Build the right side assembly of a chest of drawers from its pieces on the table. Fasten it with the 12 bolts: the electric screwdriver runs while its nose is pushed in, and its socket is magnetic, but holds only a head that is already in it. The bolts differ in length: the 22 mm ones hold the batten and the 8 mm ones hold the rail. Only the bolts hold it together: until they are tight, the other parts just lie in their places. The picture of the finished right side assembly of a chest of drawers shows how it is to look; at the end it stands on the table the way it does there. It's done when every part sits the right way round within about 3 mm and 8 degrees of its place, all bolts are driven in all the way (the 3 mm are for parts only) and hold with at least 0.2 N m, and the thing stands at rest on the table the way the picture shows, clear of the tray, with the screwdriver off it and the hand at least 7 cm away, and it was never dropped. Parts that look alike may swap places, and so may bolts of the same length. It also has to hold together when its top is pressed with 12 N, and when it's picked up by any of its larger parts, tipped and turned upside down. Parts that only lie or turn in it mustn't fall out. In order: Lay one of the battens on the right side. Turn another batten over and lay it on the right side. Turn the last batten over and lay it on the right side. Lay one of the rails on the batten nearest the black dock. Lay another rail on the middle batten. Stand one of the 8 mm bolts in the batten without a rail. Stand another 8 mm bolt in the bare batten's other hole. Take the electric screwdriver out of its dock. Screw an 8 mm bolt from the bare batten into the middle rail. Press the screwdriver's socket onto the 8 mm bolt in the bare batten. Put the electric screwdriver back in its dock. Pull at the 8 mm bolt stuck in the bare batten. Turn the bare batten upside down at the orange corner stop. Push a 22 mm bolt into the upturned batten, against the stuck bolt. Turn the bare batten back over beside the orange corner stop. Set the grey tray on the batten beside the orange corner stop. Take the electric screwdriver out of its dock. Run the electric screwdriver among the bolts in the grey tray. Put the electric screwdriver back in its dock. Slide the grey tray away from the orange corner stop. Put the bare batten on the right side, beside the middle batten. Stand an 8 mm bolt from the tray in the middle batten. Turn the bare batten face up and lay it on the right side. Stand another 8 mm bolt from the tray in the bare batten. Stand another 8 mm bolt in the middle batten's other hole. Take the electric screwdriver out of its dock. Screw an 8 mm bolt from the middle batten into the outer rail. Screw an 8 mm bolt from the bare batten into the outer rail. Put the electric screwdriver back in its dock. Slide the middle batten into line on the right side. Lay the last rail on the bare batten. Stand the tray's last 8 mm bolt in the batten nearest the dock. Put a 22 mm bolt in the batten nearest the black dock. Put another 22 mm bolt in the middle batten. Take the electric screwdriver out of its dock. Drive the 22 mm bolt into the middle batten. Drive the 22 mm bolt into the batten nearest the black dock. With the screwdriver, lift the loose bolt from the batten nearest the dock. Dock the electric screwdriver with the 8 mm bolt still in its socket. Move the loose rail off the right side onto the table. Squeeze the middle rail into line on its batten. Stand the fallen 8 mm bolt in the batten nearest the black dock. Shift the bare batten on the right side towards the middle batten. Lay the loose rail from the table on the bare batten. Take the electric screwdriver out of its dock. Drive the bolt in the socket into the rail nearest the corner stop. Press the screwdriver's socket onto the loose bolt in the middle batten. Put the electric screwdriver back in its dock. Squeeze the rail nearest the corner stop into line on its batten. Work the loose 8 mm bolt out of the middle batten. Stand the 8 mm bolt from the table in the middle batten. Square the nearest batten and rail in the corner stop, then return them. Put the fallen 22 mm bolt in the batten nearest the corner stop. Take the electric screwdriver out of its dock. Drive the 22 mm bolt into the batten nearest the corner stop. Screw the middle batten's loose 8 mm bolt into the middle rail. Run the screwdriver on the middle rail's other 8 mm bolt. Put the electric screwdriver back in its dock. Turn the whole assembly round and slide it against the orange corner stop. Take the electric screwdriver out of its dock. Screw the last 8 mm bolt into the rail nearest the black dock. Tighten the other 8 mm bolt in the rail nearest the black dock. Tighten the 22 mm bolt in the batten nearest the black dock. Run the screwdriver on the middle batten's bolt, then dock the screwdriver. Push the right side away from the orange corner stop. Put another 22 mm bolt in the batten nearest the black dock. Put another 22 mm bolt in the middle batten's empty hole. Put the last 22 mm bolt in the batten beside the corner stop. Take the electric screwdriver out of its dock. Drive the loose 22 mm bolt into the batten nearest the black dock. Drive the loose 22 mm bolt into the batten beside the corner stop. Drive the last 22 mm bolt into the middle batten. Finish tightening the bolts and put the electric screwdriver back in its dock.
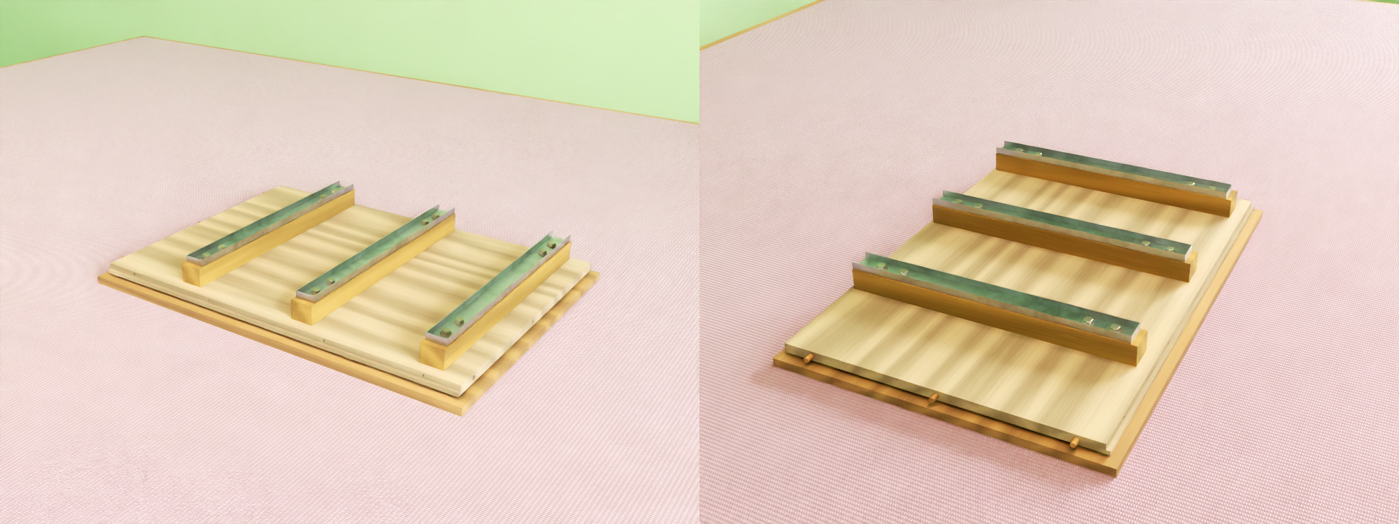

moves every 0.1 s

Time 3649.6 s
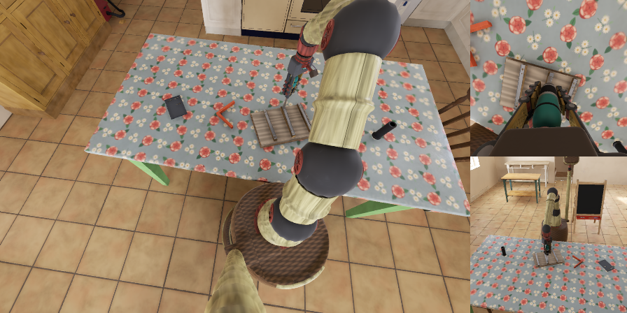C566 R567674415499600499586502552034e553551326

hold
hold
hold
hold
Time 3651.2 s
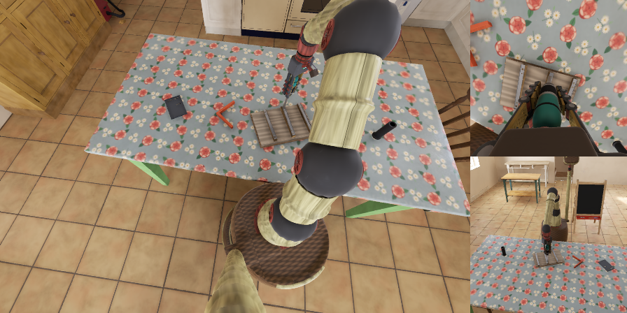C566 R567673415499600499586502552034e553551326

R500498498
R500499498
R500500498
R500500498
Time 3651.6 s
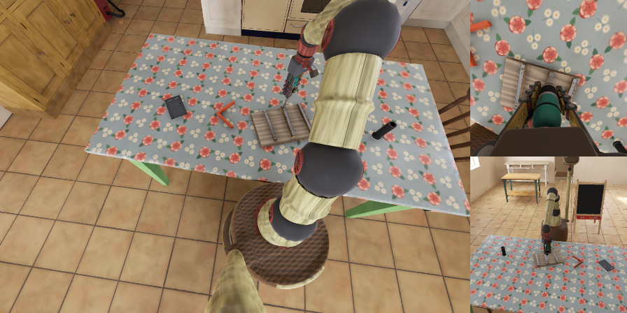C566 R568674415499600499586502552034e553551326

R499497499
R499497499
hold
hold
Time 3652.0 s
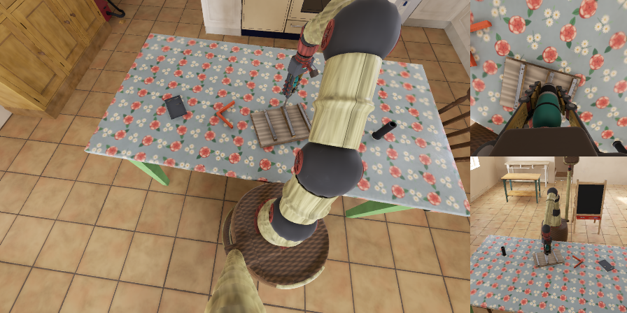C566 R568674415499600499586502552034e553551326

hold
hold
hold
hold
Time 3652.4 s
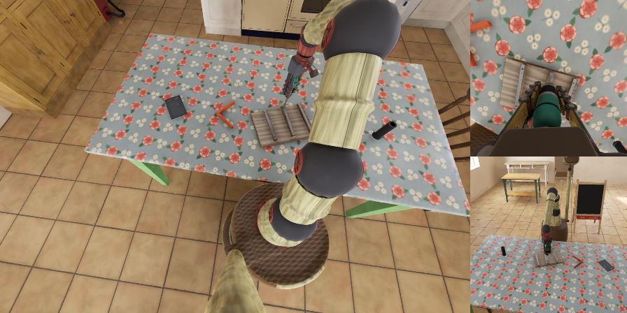C566 R568674415499600499586502552034e553551326

hold
hold
hold
hold
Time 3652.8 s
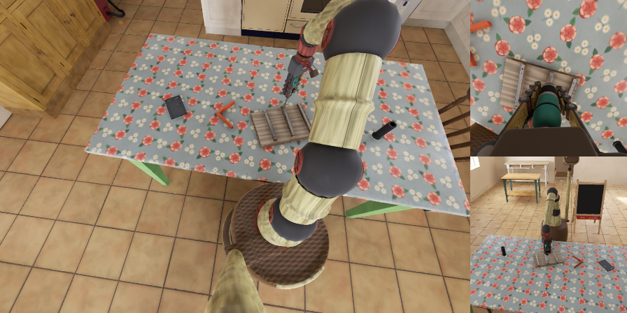C566 R568674415499600499586502552034e553551326

hold
hold
hold
hold
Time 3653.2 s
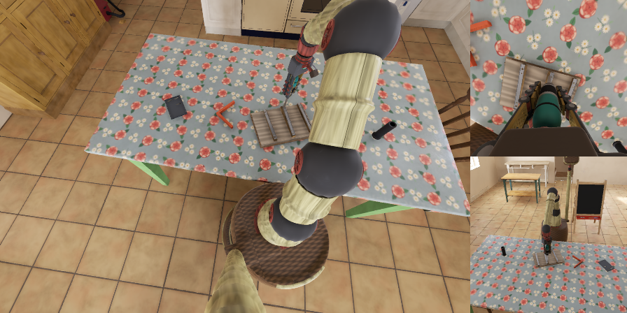C566 R568674415499600499586502552034e553551326

hold
hold
hold
hold
